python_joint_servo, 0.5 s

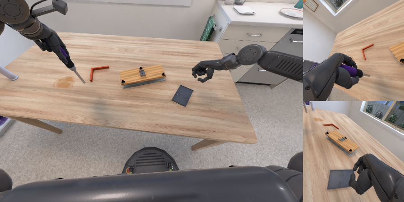R joints 112 71 -116 104 113 -41 -2, 482 -271 154, -13 28 -95, 87 49 2, 2, tips 17 35 106, 18 59 107, 6 43 74, -10 40 66, -22 39 60. L joints 99 59 -70 107 66 -102 63, 501 327 293, -8 2 -100, -90 -42 6, 22, tips 15 -27 124, 24 -64 125, 6 -65 125, -10 -42 56, -22 -42 51. Torso joints 242. Base. Head -3 53. Camera 108 -7 556, 53 -3 -85, -6 -100 0
right.servo_j([1.958, 1.231, -2.022, 1.810, 1.965, -0.716, -0.031])
right.gripper.move(0.002)
right.move_thumb(0.017, 0.035, 0.106)
right.move_index(0.018, 0.059, 0.107)
right.move_middle(0.006, 0.043, 0.074)
right.move_ring(-0.010, 0.040, 0.066)
right.move_little(-0.022, 0.039, 0.060)
left.servo_j([1.727, 1.031, -1.216, 1.859, 1.145, -1.781, 1.104])
left.gripper.move(0.022)
left.move_thumb(0.015, -0.027, 0.124)
left.move_index(0.024, -0.064, 0.125)
left.move_middle(0.006, -0.065, 0.125)
left.move_ring(-0.010, -0.042, 0.056)
left.move_little(-0.022, -0.042, 0.051)
torso.move(0.242)
base.move(0.000, 0.000, 0.000)
head.move(-0.059, 0.922)

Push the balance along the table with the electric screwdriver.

right.servo_j([1.960, 1.227, -2.023, 1.813, 1.959, -0.714, -0.021])
right.gripper.move(0.001)
right.move_thumb(0.018, 0.035, 0.106)
right.move_little(-0.021, 0.039, 0.060)
left.servo_j([1.726, 1.034, -1.215, 1.856, 1.146, -1.778, 1.099])
left.gripper.move(0.008)
left.move_thumb(0.016, -0.050, 0.117)
left.move_index(0.022, -0.052, 0.120)
left.move_middle(0.006, -0.053, 0.121)
left.move_ring(-0.010, -0.043, 0.056)
left.move_little(-0.021, -0.041, 0.052)
base.move(-0.016, -0.086, 0.089)
